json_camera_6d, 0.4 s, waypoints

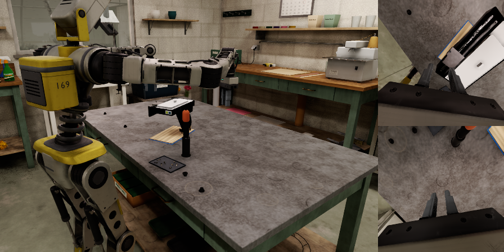R 165 -103 1239, 0 95 32, -42 -29 86, 20. L -211 -206 1539, -1 95 32, 100 3 -5, 38. Base. Camera 1336, 0 -95 -32
{"right": {"position": [0.165, -0.103, 1.239], "rotation": [-0.909, 0.132, -0.395, -0.417, -0.294, 0.860], "gripper": 0.020}, "left": {"position": [-0.211, -0.206, 1.539], "rotation": [0.055, -0.315, 0.947, 0.998, 0.030, -0.048], "gripper": 0.038}, "base": [0.000, 0.000, 0.000]}

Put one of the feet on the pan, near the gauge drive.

{"right": {"position": [0.137, -0.065, 1.225], "rotation": [-0.909, 0.132, -0.395, -0.417, -0.294, 0.860], "gripper": 0.027}, "left": {"position": [-0.211, -0.206, 1.539], "rotation": [0.055, -0.315, 0.947, 0.998, 0.030, -0.048], "gripper": 0.038}, "base": [0.000, 0.000, 0.000]}
